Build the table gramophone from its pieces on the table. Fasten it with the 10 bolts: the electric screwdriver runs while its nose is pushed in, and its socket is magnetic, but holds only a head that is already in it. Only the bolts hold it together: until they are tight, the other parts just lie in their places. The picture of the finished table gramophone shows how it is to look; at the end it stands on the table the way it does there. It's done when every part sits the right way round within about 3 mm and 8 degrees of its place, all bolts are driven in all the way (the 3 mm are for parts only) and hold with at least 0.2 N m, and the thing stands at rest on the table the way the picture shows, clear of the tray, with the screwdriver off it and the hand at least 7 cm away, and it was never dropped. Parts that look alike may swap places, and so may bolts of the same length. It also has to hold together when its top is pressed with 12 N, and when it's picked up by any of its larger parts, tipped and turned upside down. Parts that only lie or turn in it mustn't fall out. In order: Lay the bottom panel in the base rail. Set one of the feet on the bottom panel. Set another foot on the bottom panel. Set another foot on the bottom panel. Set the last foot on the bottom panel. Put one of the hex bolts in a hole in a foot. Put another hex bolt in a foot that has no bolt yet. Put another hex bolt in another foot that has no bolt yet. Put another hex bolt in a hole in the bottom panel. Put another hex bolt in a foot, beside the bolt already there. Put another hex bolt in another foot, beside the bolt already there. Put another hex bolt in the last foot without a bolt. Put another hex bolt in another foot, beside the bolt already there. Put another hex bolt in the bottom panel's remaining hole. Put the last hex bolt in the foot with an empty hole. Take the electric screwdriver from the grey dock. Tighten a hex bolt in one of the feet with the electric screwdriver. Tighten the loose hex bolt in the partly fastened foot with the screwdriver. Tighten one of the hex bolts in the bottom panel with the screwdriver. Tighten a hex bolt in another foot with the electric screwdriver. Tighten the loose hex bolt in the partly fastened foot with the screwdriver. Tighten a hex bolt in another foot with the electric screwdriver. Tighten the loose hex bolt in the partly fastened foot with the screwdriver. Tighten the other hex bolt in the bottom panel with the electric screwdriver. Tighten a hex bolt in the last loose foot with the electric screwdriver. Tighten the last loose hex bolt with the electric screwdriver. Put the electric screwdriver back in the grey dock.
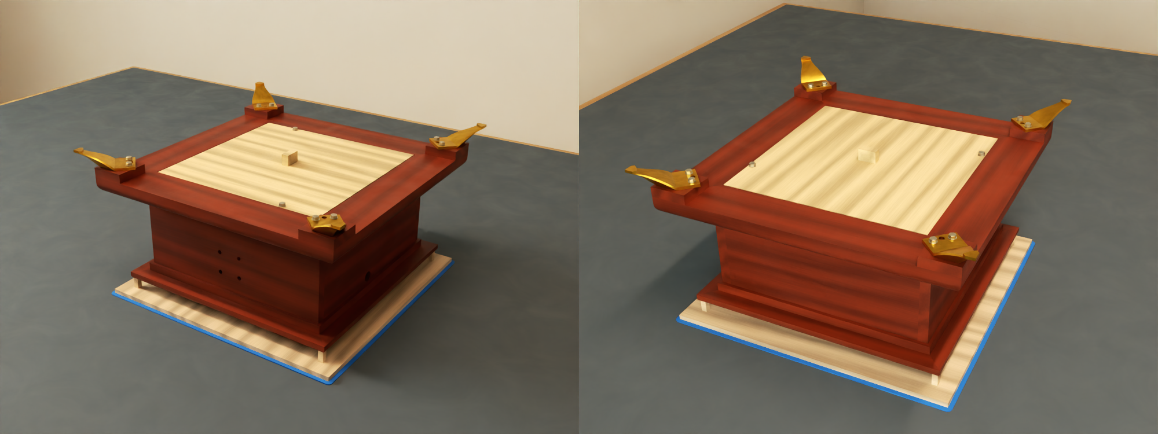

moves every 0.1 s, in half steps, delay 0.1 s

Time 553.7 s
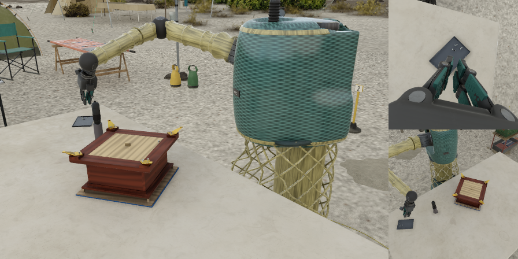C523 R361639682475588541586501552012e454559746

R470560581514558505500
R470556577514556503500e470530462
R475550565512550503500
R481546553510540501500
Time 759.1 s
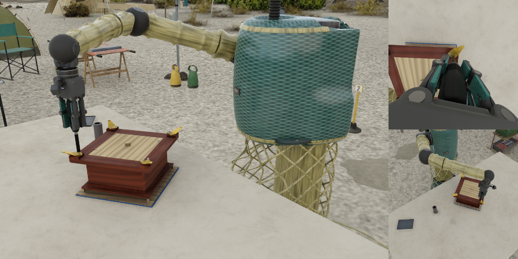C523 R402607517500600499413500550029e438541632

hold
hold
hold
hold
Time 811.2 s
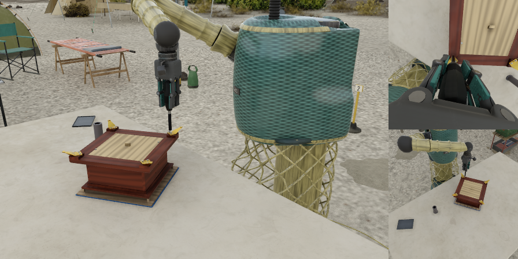C523 R476602552500600499413500550029e442517664

hold
hold
hold
hold
hold
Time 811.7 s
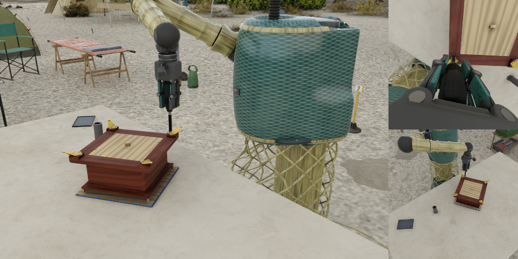C523 R476603552500600499413500550029e442518664

hold
hold
hold
hold
hold
hold
hold
hold
hold
hold
hold
hold
R500498500
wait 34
R502500506
R503502510e497506510
R501502512
R499504510
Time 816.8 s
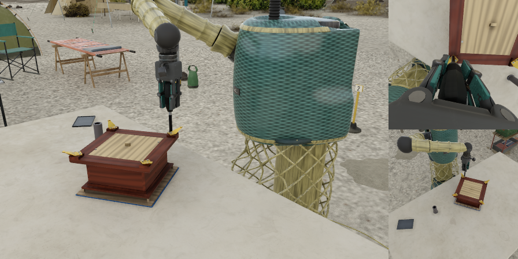C523 R477603553500600499413500550029e442518665

R500504504
R502506500
R502504500
R500504500
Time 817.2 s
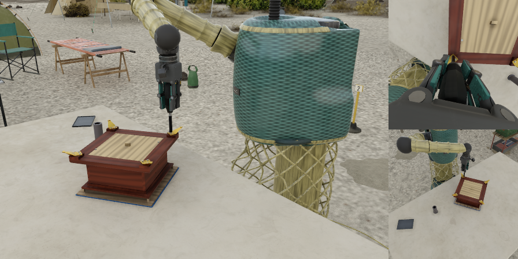C523 R477605554500600499413500550029e441519666

hold
R502502498
R502502496
R502504496
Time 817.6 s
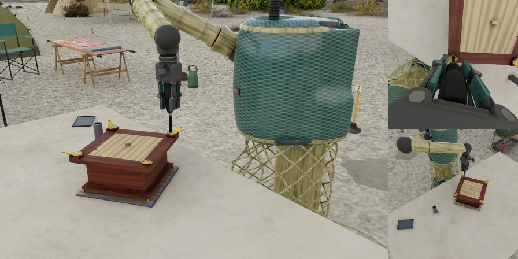C523 R477605554500600499413500550029e442519666

hold
hold
R500502500
R500506500
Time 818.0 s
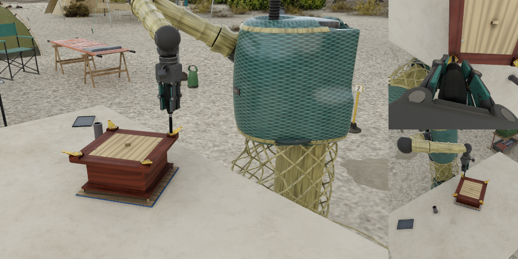C523 R477605554500600499413500550029e441519665

R500508500
R500510500
R500512500
R502512498
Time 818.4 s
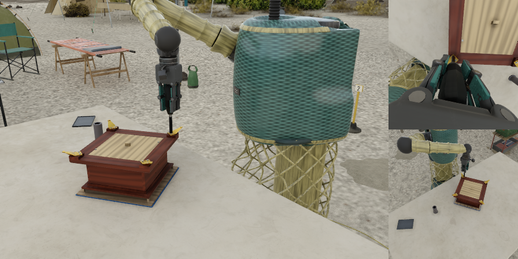C523 R477606554500600499413500550029e441519665

Re494510498
hold
R500510500
hold
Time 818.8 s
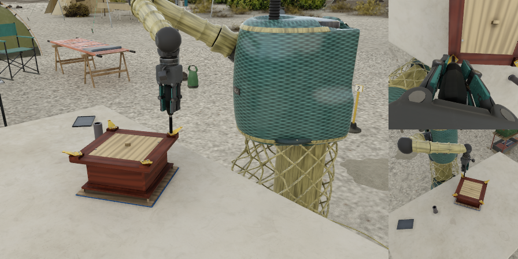C523 R477606554499600500413500550029e441520665

R500510500
R500510500
hold
R500510500
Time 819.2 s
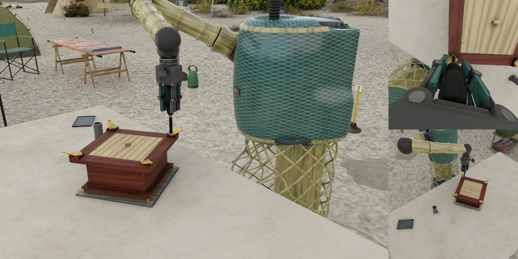C523 R477606554500600499413500550029e441520665

hold
hold
hold
R500510500
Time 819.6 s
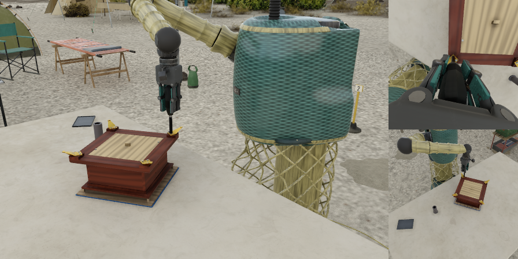C523 R477607554500600499413500550029e441520665

hold
hold
hold
R500510500
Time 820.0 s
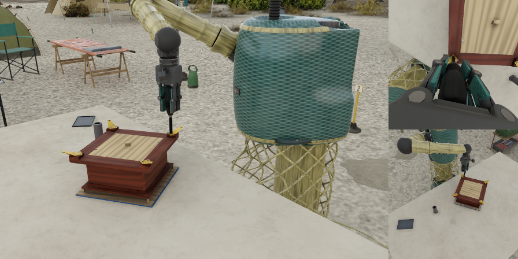C523 R477607554500600499413500550029e441520665

hold
hold
hold
R500510500
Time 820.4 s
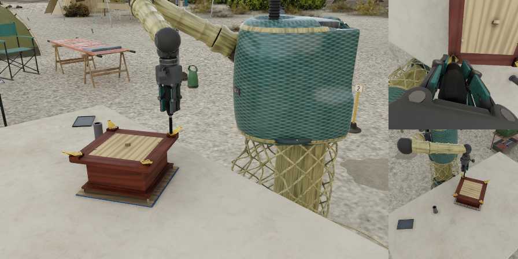C523 R477607554500600499413500550029e441520665

hold
hold
R500510500
hold
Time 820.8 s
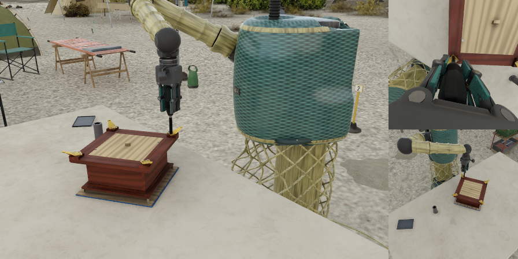C523 R477607554500600499413500550029e441520665

R500510500
hold
hold
R500510500
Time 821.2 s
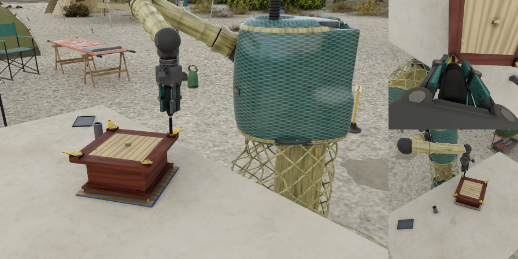C523 R477607554500600499413500550029e441520665

hold
R500510500
hold
hold
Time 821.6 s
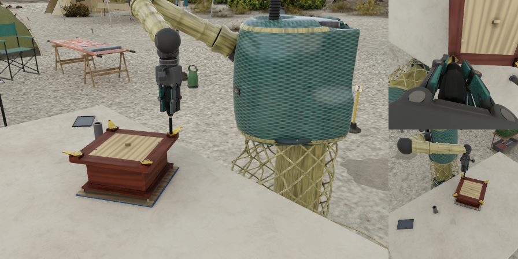C523 R477607554500600499413500550029e441520665

R500510500
hold
hold
hold
